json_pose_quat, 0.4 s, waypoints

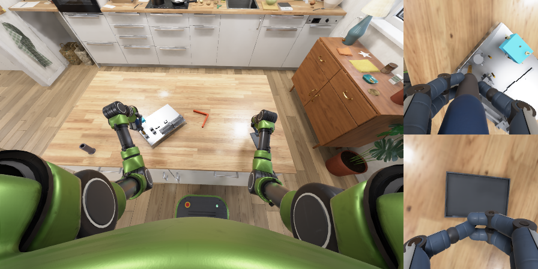R 586 -361 73, -11 -27 -96, -90 -39 21, 0, tips 0 -3 127, 12 5 130, -12 4 130. L 561 420 159, -2 2 -100, 99 -14 -2, 19, tips 0 17 144, 12 -18 146, -12 -20 146. Base. Camera 100 2 876, 50 2 -87, 4 -100 0
{"right": {"position": [0.586, -0.361, 0.073], "rotation": [0.145, 0.832, -0.535, 0.028], "gripper": 0.000, "thumb": [0.000, -0.003, 0.127], "index": [0.012, 0.005, 0.130], "middle": [-0.012, 0.004, 0.130]}, "left": {"position": [0.561, 0.420, 0.159], "rotation": [0.015, -0.755, -0.656, -0.001], "gripper": 0.019, "thumb": [0.000, 0.017, 0.144], "index": [0.012, -0.018, 0.146], "middle": [-0.012, -0.020, 0.146]}, "base": [0.000, 0.000, 0.000]}

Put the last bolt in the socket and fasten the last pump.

{"right": {"position": [0.586, -0.360, 0.073], "thumb": [0.000, -0.002, 0.127], "index": [0.012, 0.003, 0.129], "middle": [-0.012, 0.002, 0.128]}, "left": {"position": [0.560, 0.421, 0.172], "rotation": [0.015, -0.755, -0.656, 0.001], "gripper": 0.004, "thumb": [0.000, -0.010, 0.131], "index": [0.012, 0.005, 0.136], "middle": [-0.012, 0.008, 0.134]}}
